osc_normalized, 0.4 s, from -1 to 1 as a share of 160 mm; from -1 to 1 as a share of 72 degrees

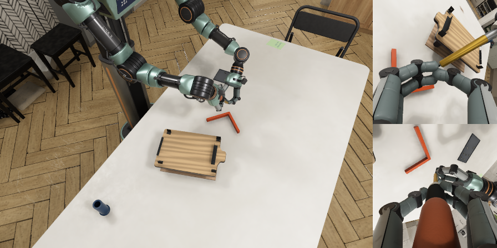R 569 -83 257, 8 57 -82, -48 74 46, 18, tips 0 -18 145, 12 16 146, -12 18 146. L 575 -14 154, 13 -80 -58, -67 -51 55, 0, tips 0 5 129, 12 -3 131, -12 -3 130. Base. Camera 828 -720 1088, -32 45 -83, 86 52 -5

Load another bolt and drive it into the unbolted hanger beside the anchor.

[0.000, 0.000, 0.000, 0.000, 0.000, 0.000, 0.94, 0.000, 0.000, 0.000, 0.000, 0.000, 0.000, 0.000, 0.000, 0.000, -0.001, 0.001, -0.004, 0.000, 0.000, 0.000, 1.00, 0.000, 0.050, 0.010, 0.000, -0.049, 0.008, 0.000, -0.054, 0.011, 0.000, 0.000, 0.000]
